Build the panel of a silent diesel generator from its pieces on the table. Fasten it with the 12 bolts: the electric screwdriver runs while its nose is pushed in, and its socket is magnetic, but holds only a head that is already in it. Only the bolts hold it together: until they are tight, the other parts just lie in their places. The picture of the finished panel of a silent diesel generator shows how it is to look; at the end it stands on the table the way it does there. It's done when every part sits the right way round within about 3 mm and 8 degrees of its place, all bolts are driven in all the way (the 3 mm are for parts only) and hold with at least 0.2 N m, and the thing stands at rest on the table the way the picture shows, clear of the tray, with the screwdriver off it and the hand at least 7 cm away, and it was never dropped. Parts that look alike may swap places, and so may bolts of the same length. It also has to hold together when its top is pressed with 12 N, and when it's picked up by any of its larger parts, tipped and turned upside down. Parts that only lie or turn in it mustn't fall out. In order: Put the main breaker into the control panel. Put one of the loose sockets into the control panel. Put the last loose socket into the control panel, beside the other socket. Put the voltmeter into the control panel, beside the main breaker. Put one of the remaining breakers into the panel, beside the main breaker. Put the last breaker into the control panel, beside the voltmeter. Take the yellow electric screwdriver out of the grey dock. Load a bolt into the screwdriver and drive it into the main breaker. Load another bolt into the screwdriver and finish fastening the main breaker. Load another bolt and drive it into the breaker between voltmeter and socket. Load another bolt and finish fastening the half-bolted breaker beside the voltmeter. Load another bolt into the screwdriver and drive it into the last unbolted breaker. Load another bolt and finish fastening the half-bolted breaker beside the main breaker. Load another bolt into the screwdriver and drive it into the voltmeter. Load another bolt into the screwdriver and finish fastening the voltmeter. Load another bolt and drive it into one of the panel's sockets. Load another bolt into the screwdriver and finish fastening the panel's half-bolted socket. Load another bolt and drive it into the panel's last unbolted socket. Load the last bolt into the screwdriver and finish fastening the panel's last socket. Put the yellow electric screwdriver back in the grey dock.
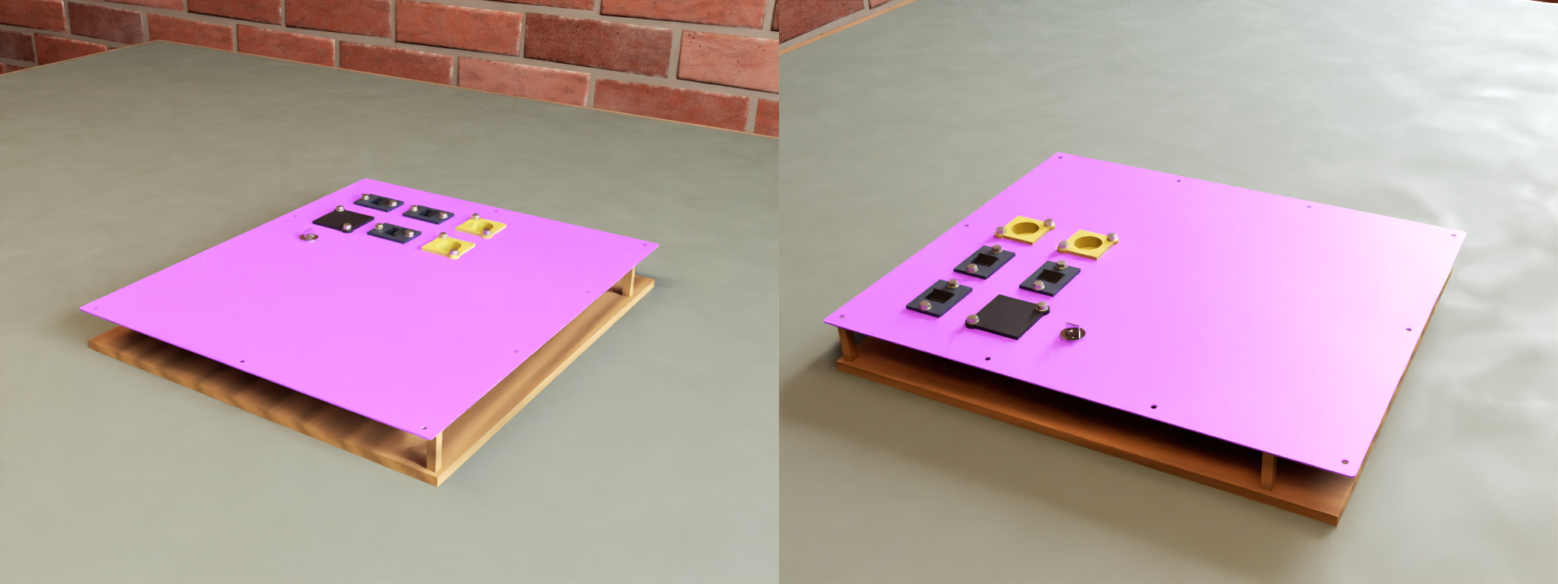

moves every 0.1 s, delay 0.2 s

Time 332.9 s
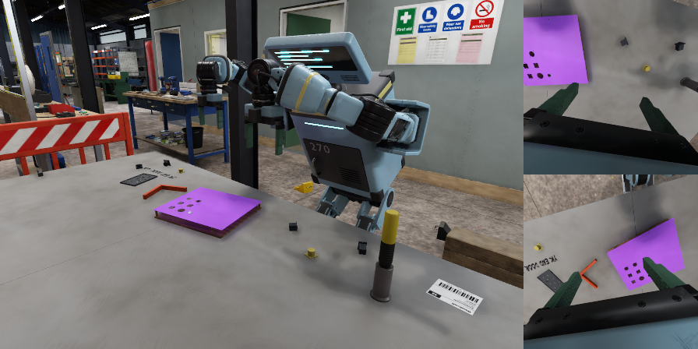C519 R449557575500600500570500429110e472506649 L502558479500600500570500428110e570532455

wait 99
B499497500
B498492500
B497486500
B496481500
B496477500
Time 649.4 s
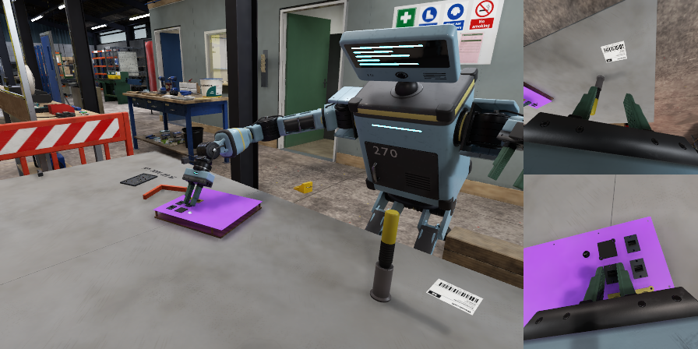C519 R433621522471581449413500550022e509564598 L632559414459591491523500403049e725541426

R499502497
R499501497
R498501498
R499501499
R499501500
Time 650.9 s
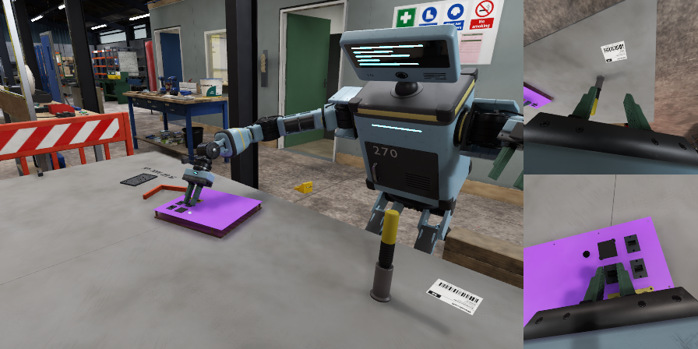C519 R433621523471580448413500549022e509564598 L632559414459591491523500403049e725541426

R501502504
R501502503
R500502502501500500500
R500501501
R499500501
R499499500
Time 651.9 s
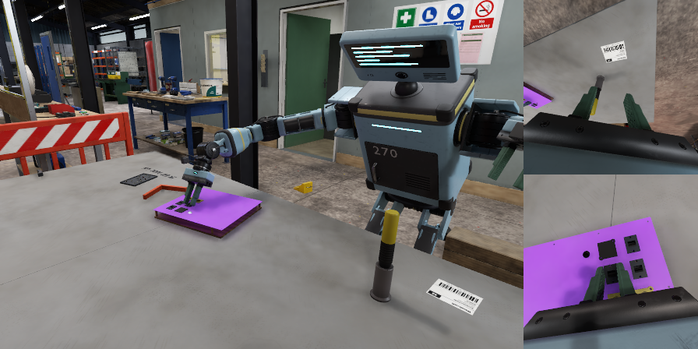C519 R433621523471580448413500549022e509564598 L632559414459591491523500403049e725541426

R499501500
R499502500
hold
R499502499
R500502499
hold
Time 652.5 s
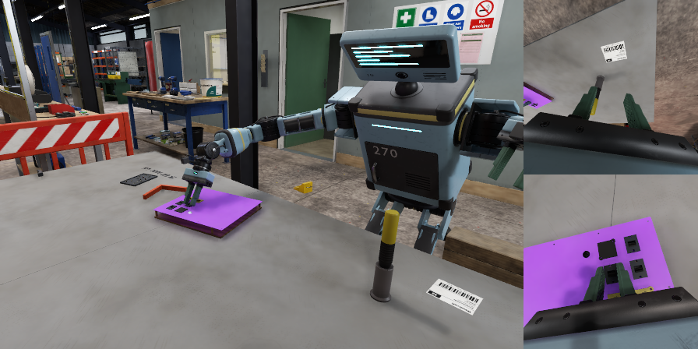C519 R433621523471580448413500549022e509564598 L632559414459591491523500403049e725541426

R500502500
R501502500
R502502499
R502502499500500500500
R502502500
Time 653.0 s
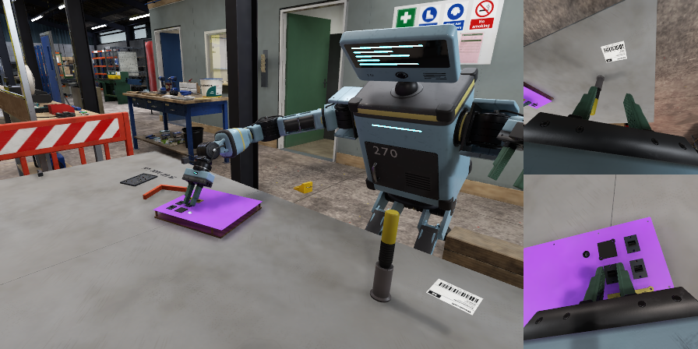C519 R433621523470580448413500550022e509564598 L632559414459591491523500403049e725541426

R504502499
R504502498
R504502497
hold
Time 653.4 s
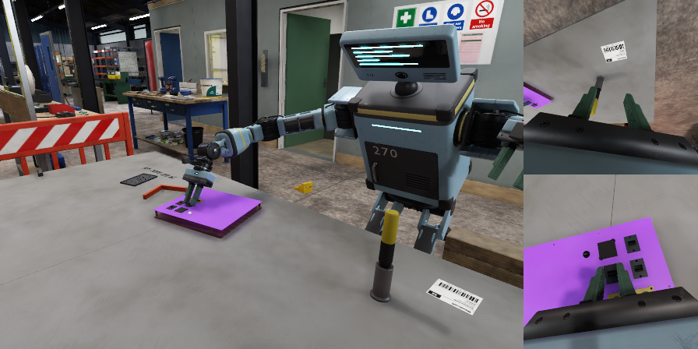C519 R433621523469580448413499550022e509564599 L632559414459591491523500403049e725541426

R502502498
R501502498500500499500
R500502498
hold
R500501499
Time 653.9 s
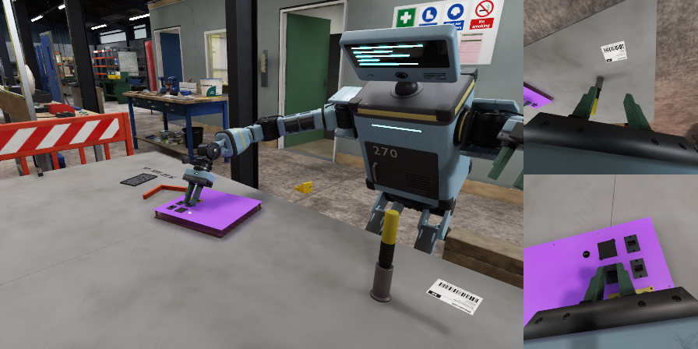C519 R433621523470580448413500550022e509564599 L632559414459591491523500403049e725541426

hold
R499502500
hold
R500501499
hold
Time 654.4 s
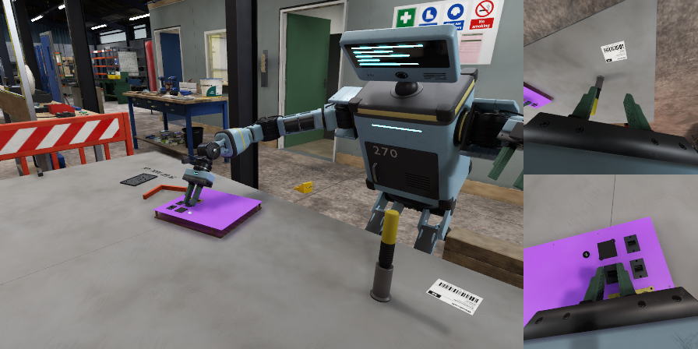C519 R433621523470580448414500550022e509565598 L632559414459591491523500403049e725541426

R500502498
R500502497
R499501496
hold
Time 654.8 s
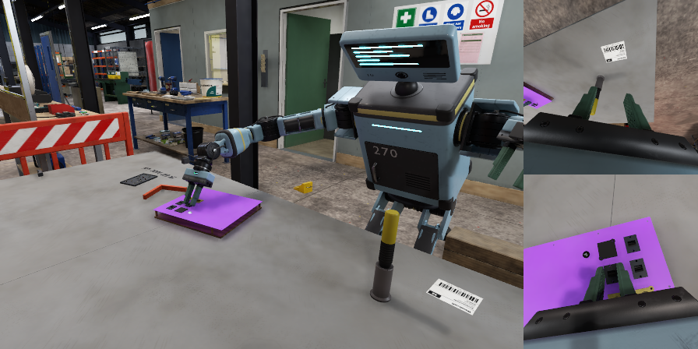C519 R433621522470580448414500550022e509565598 L632559414459591491523500403049e725541426

R499501496
R500501497
R501501498500500500500
hold
R501500499
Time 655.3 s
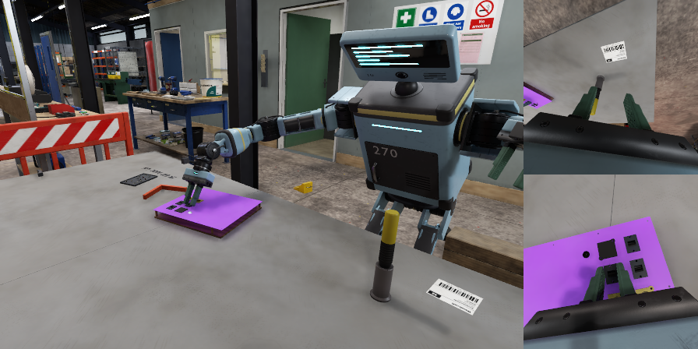C519 R433621522470580449414500550022e509564598 L632559414459591491523500403049e725541426

R501499500
R501498500
hold
R500500500
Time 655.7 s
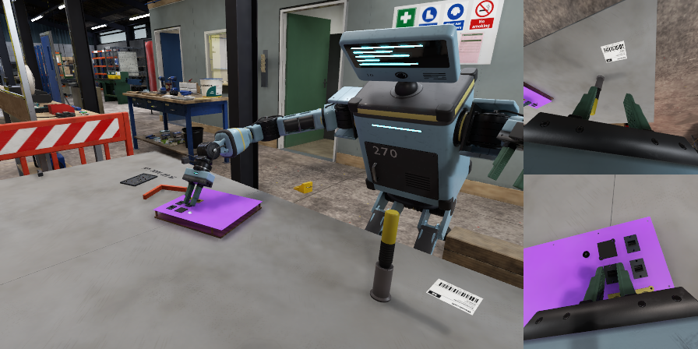C519 R433621523470581449414500550022e509564598 L632559414459591491523500403049e725541426

R500501500
R501502500
hold
R501502500
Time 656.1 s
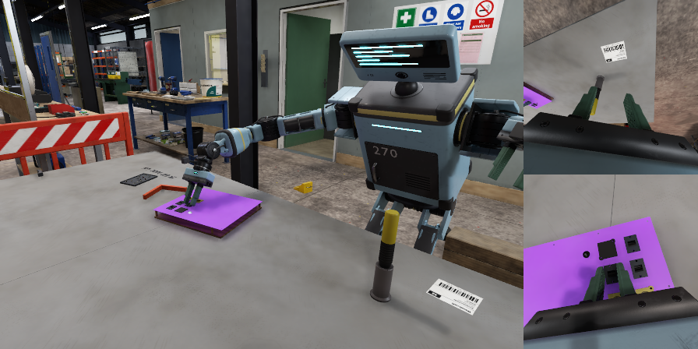C519 R433621523470580449414500550022e509564598 L632559414459591491523500403049e725541426

R500502500
hold
hold
hold
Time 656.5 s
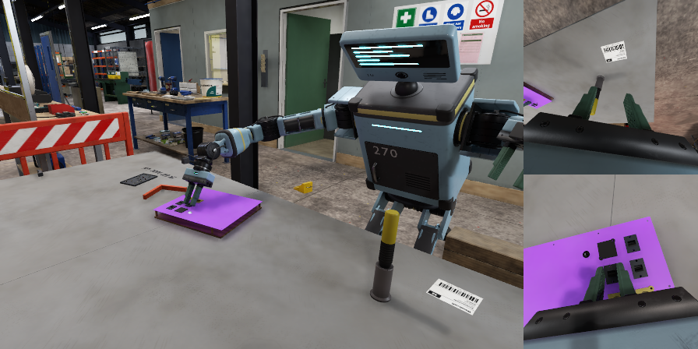C519 R433621523470580448414500550022e509564598 L632559414459591491523500403049e725541426

R499502500
hold
R498501499
hold
R497502500
R496501500
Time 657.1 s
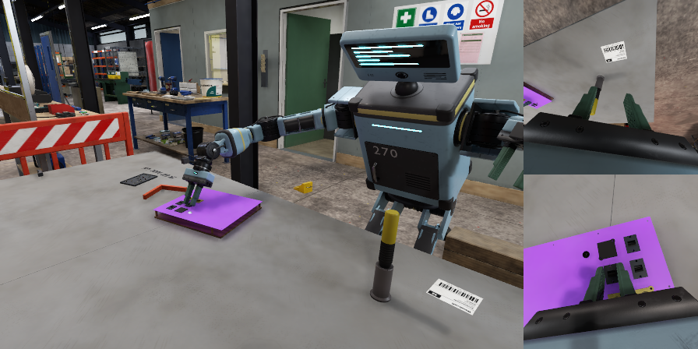C519 R433621522470581449414500550022e509564598 L632559414459591491523500403049e725541426

hold
hold
R498501500500500501500
R499501501500499501500
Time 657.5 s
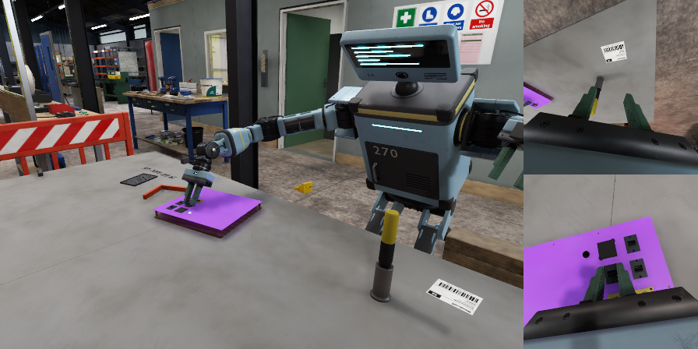C519 R433621523471581449413501550022e509565597 L633559414459591491523500403049e725541426

R500501501
R500501501
R501501501
hold
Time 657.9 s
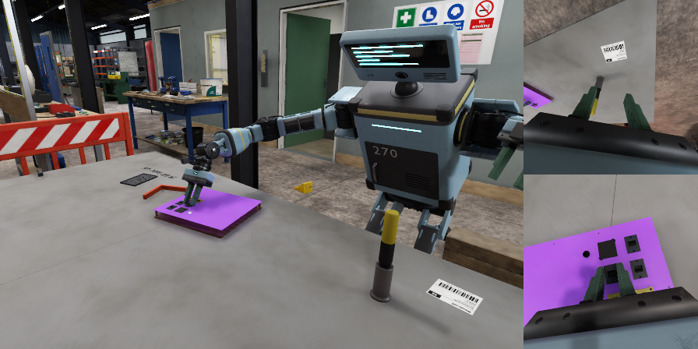C519 R433621523471581448413500549022e509565598 L632559414459591491523500403049e725541426

hold
R501502500
R500502500
R500502501
R500502502
R499501502
R499501503
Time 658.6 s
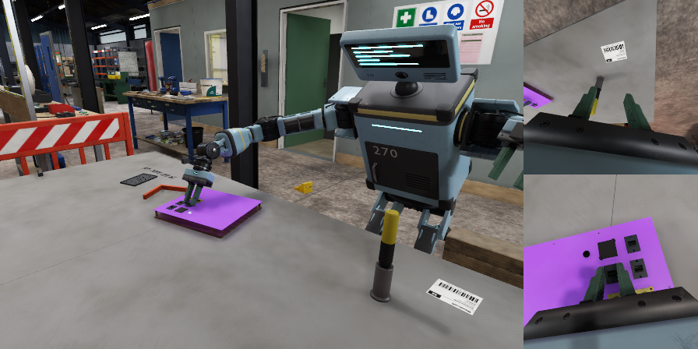C519 R433621523471580448413500549022e509565598 L632559414459591491523500403049e725541426

R498501504
R498502505
R499501506
R499500505
R499499504
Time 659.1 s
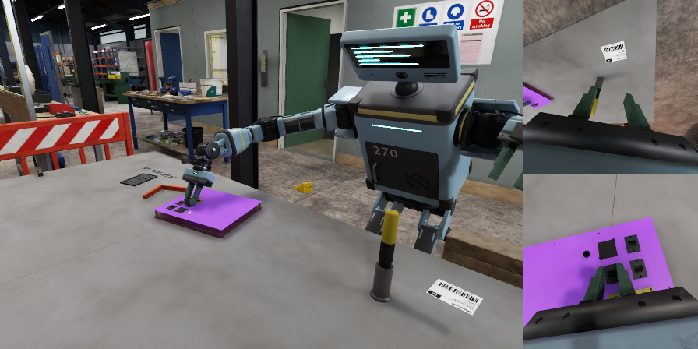C519 R433621523471580448413500549022e509565598 L633560414459591491523500403049e725541426

R499498503
R499498502
R499499501
R499500501
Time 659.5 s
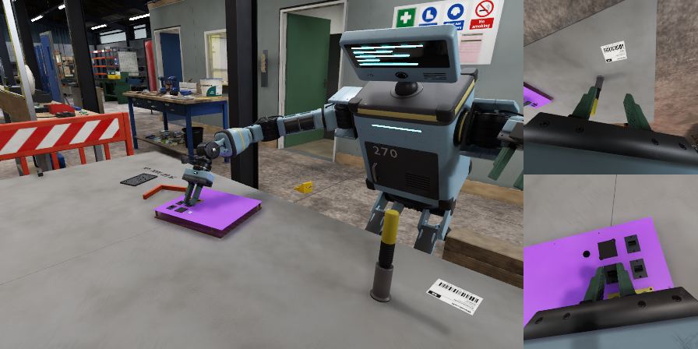C519 R433621523471580448413500549022e509565598 L632560414459591491523500403049e725541426

R499501502
R499502502
hold
R499502501
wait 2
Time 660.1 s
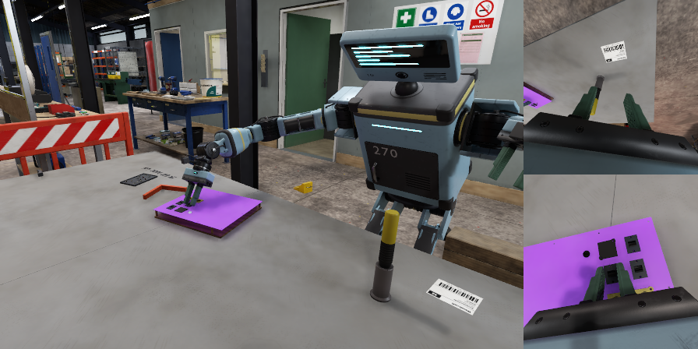C519 R433621523471580448413500549022e509565598 L632559414459591491523500403049e725541426

R500502500
R500501500
hold
R500501502
hold
R501501502
R502501503
hold
R502502503
R502502503501501499500
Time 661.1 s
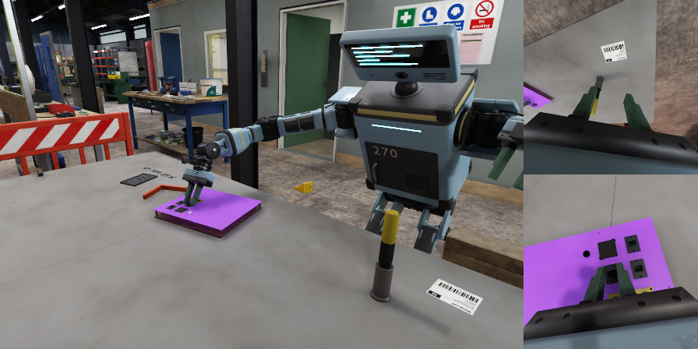C519 R433621523470580448413500549022e509565599 L632560414459591491523500403049e725541426

R501502502
R500502501
R499502500501501499500
hold
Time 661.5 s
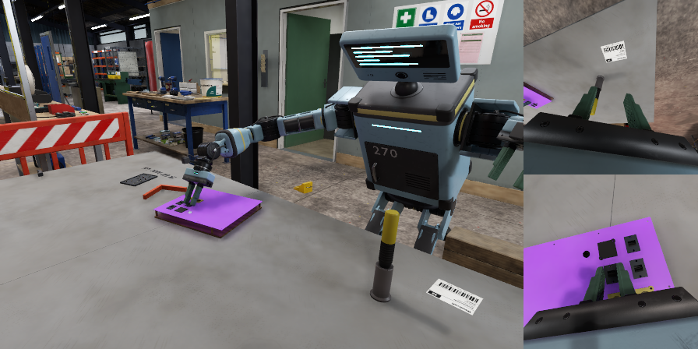C519 R433621523470580448413500550022e509565599 L632559414459591491523500403049e725541426

R499501500
R499501499
hold
hold
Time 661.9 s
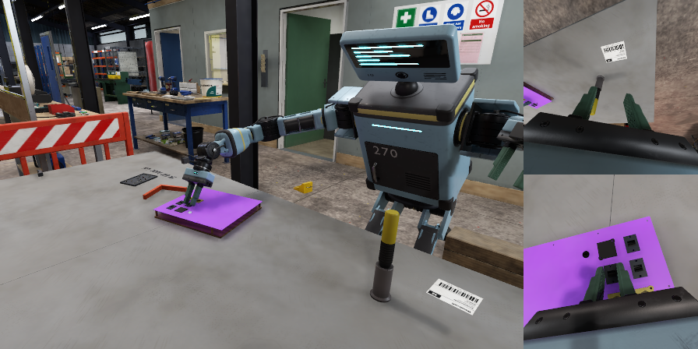C519 R433621523470581449414500551022e509565598 L632559414459591491523500403049e725541426

hold
R500501499
R501501499
hold
R502502499
hold
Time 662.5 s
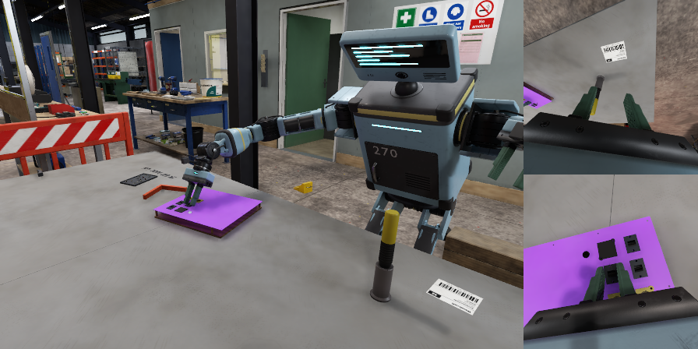C519 R433621523470581449414500551022e509564598 L632559414459591491523500403049e725541426

R504501498
R504502497
R504502497500499499500
hold
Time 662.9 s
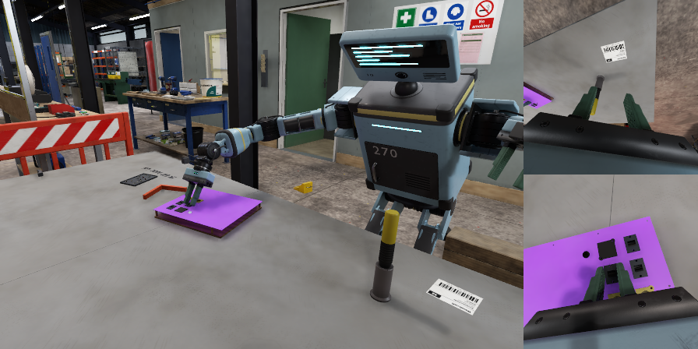C519 R433621523469580449414500551022e509564599 L632559414459591491523500403049e725541426

R502501497
R501501498
R500501498
R500501499
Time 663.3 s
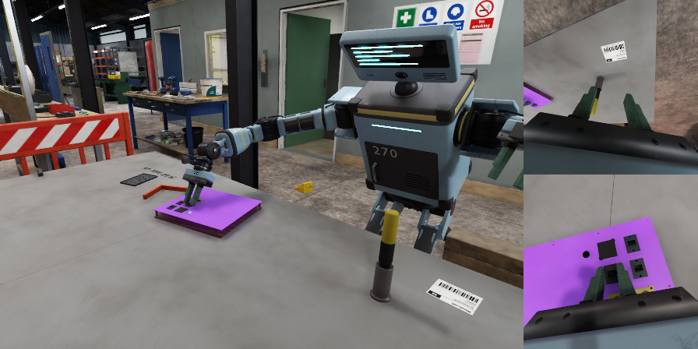C519 R433621523470581449414500551022e509564599 L632559414459591491523500403049e725541426

R499501499
hold
R499501500
hold
hold
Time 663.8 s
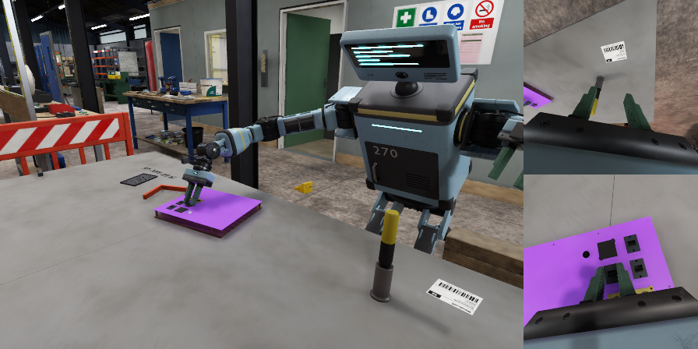C519 R433621523470581449414500550022e509565598 L633559414459591491523500403049e725541426

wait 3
Re510539492
R499501500500500500515
R499502501499501500504
hold
R499501501500500500500
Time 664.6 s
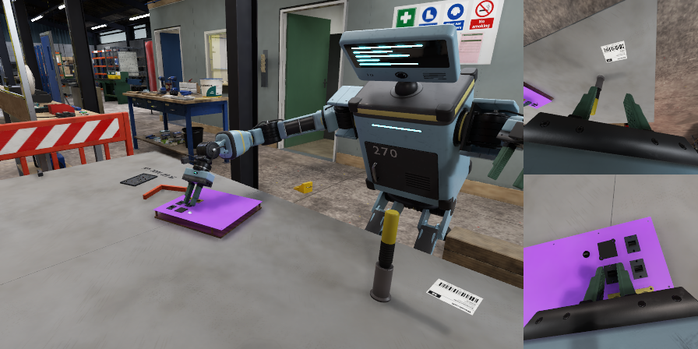C519 R433621522471581449413500550026e510571597 L632559414459591491523500403049e725541426

hold
hold
R500501500
R500500500
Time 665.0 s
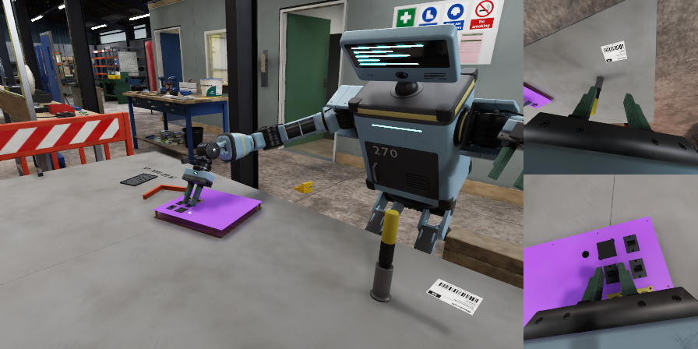C519 R433621523470581449414500550026e511574596 L632559414459591491523500403049e725541426

R501497501
R501492501
R501485501500500500505
R501479501
R501477501500500500513
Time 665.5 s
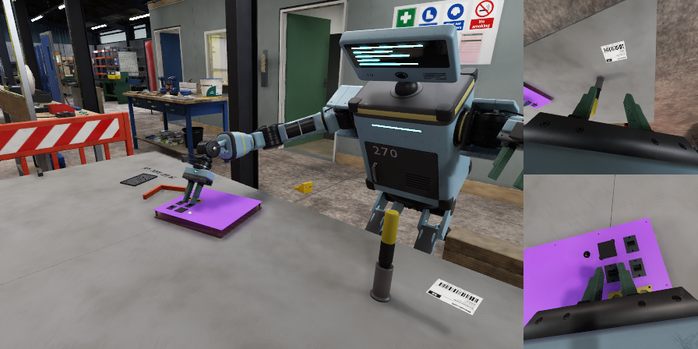C519 R433618523470581449414500550026e511574597 L632559414459591491523500403049e725541426

R500477502
R499480502
R500486501
R501492500
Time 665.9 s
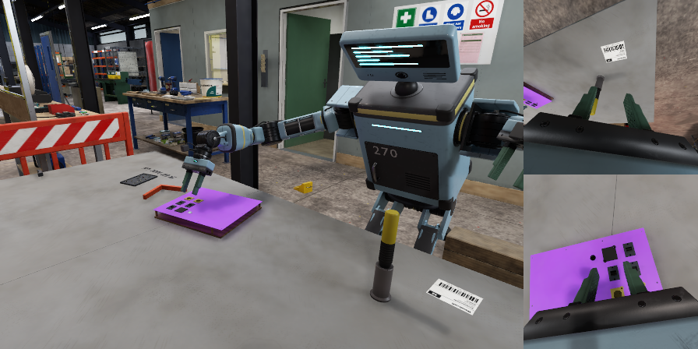C519 R433609524470581449414500550044e510570599 L632559414459591491523500403049e725541426

R500497500
R500499500
hold
hold
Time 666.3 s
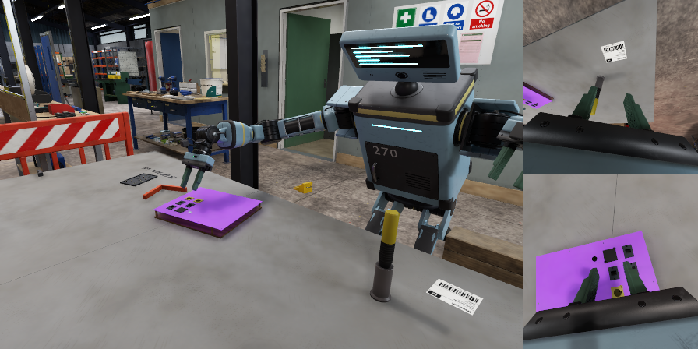C519 R433605524470581449414500550044e510569599 L632559414459591491523500403049e725541426

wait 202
R504498501500499500500 L497502500
R509495503501497500500 L492505500500499502500
R517489507502495500500 L485510500499499503500
R527483509502493499500 L477515500498498504514
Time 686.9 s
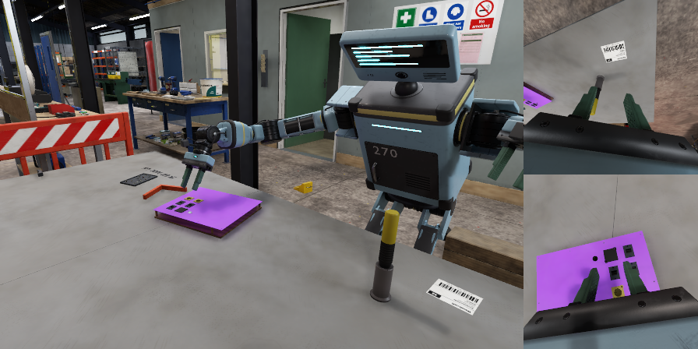C519 R434605524471581449413500550044e510568600 L632560414459591491523500403049e725541426

R534479511503490499500 L469520500498497506500
R539476512503488499500 L463523500498497507511
R542476514504487499500 L461524499498497507500
R543475515504487499500 L460525499497497508500
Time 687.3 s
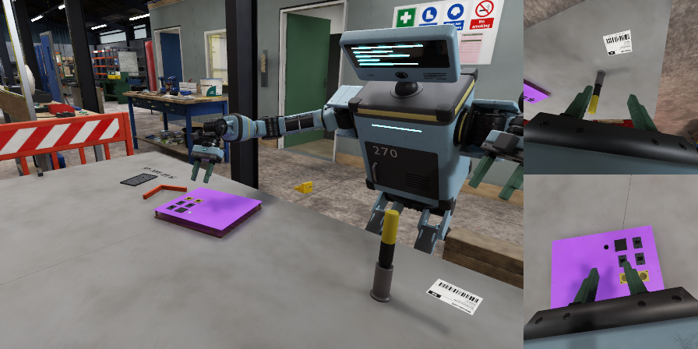C519 R445598528476583449408499540044e512565610 L622566414454588487526500403063e721542423

R543475514504487499500 L461525500497496508500
R544475513504487499500 L461524500498496508500
R543475513504487498500 L462524499498497508500
R543474514504487498500 L462524499497497508500e472508491
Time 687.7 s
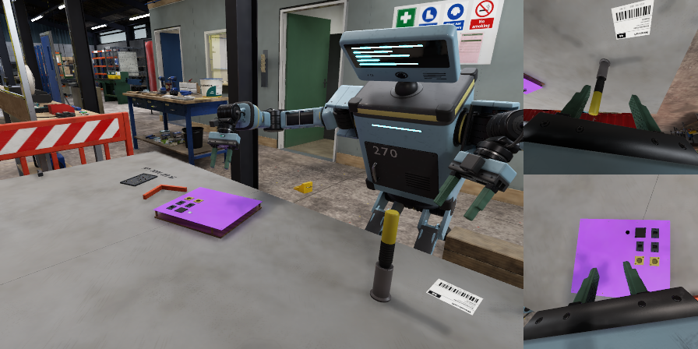C519 R464587534486586450402497522044e515559622 L604577414445582482531499405070e711544418

R543474515504486499500 L466523499497497507500
R542475515504486499500 L470520499498497506500
R542474515504487498500 L477515499499497504500
R542472515504487499500 L484509499499498503500
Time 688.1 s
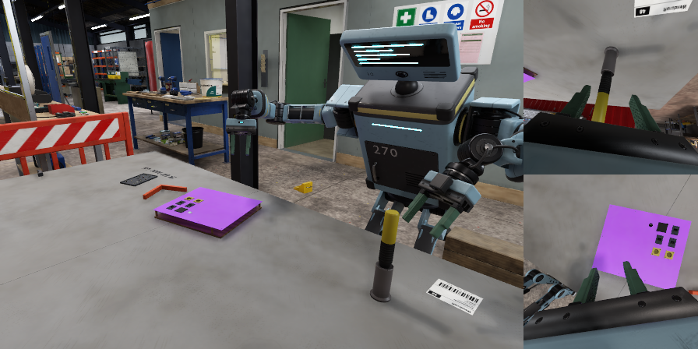C519 R483576540497589454400497502044e519551630 L588588413438574476535500406070e699548414

R539474515503488499500 L492505500
R533477513503490499500 L498502500499500501500
R525483510503492499500
R516488505502494499500
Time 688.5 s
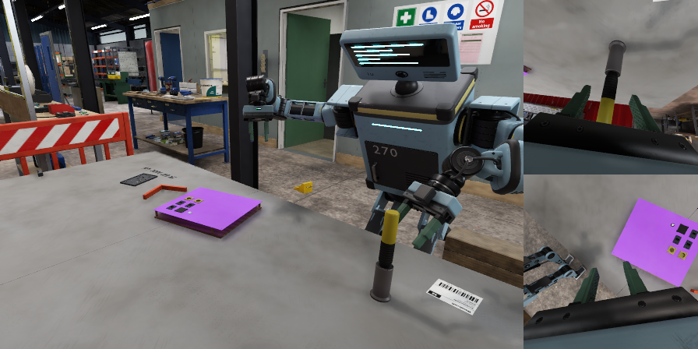C519 R501565547506591459401499483044e522546635 L581593413435571474538500407070e692552413

R508494502
R503498501
hold
hold
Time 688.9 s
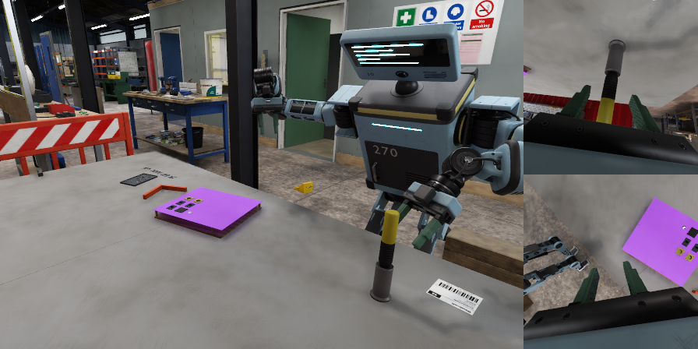C519 R508559550510592463403500475044e522545635 L581593413435571473538500407070e692552413

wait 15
L499501500
L497504499
L495508498500500500489
L492511497
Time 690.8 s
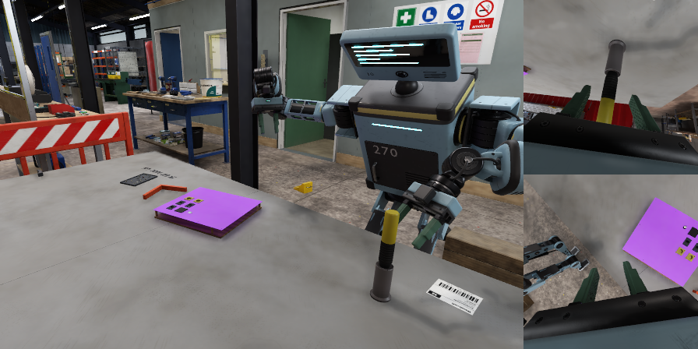C519 R509559550510592463403500475044e523545635 L580593413435571473538500407070e692552413

L490513496500500500482
L490515495
L490515495500500500496
L489512496e489503498
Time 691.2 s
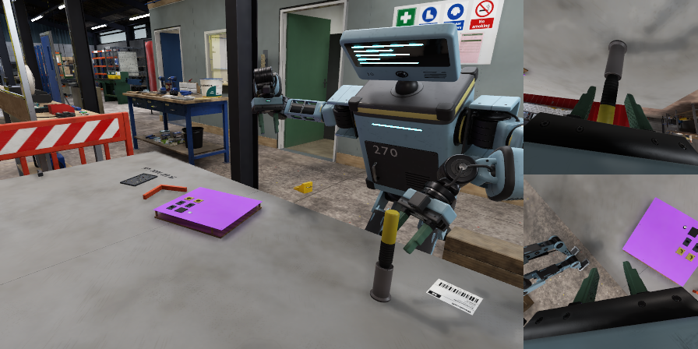C519 R509559550510592463403500475044e523545635 L577597412435571473538500407051e689554412

Re499502499 L490510496500500500497
L491507497
L494506497
L496507498
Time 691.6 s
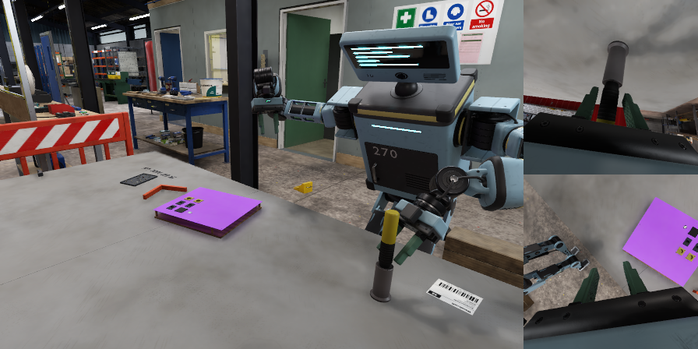C519 R509559550510592463403500475044e522546635 L573603410435571474538500407044e684556412

hold
L499500500
L500500500500500500460
L500500500500500500460
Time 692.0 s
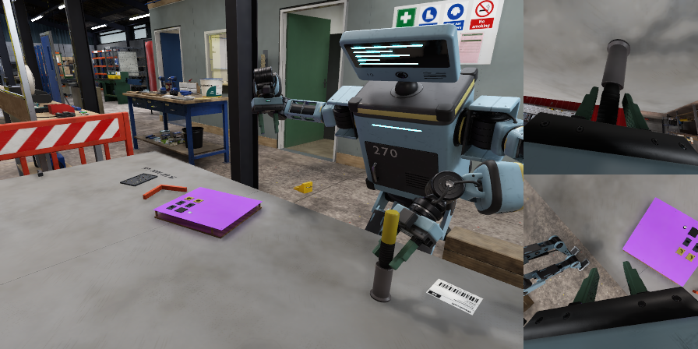C519 R509559550510592463403500475044e522546635 L570605409435571474538500407044e682557412

L500500500500500500460
L500500500500500500470
hold
hold
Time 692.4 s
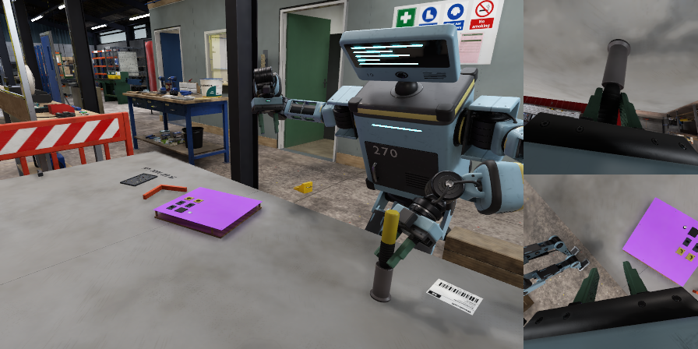C519 R509559550510592463403500475044e522546635 L570605409435571474538500407030e682557412

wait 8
L500498500
L499494500
L499487500
L500480501
L501474501
L501469501
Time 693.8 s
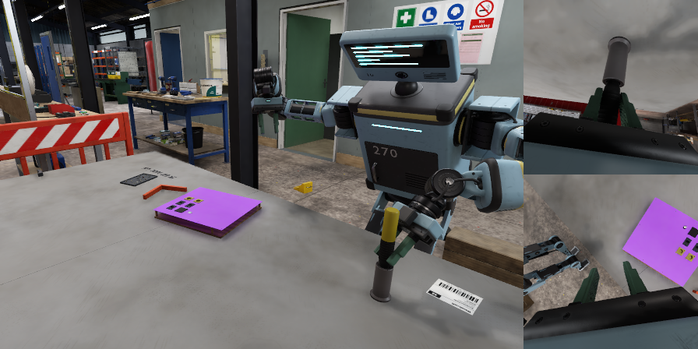C519 R509559550510592463403500475044e522546635 L570603409435571474538500407030e682556412

L501467500
L500466500
L499465501
L500468501e499484500
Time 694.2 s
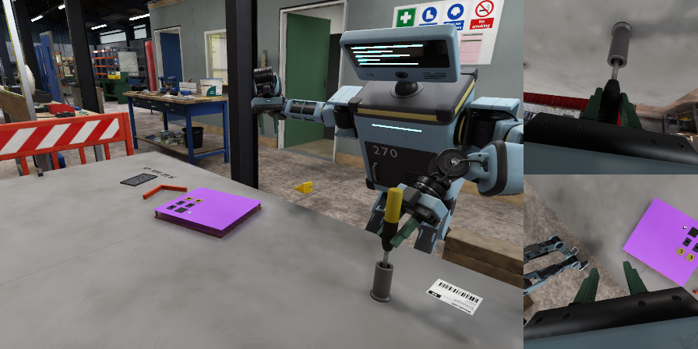C519 R509559550510592463403500475044e522546635 L571591409435571474538500407030e683551411

L500474500
L500481500
L500490500
hold
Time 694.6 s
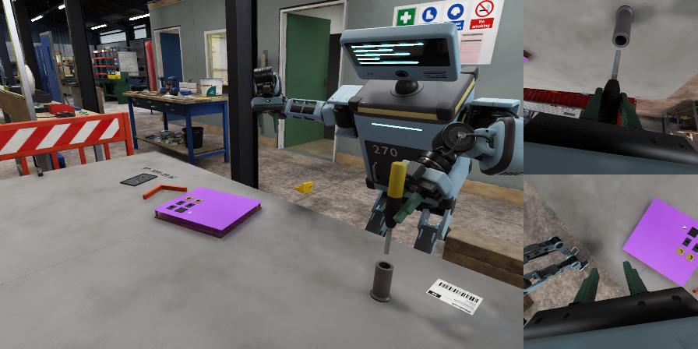C519 R509559550510592463403500475044e523545635 L570577409435571474538500407030e682545411

hold
hold
hold
hold
hold
